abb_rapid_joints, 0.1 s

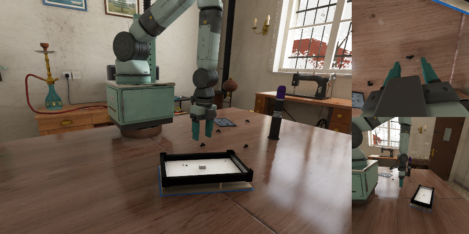R joints -31 49 1 133 16 -1 15, 278 141 45, 0 0 -100, 0 -100 0, 56. Camera 793 -322 307, -81 53 -27, 54 84 2
MoveAbsJ [-31.0,48.7,0.7,133.0,16.0,-1.5,15.2], vmax, fine, tool0;
g_MoveTo 55.9;

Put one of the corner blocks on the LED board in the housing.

MoveAbsJ [-30.6,49.0,0.9,132.8,15.9,-1.8,15.1], vmax, fine, tool0;
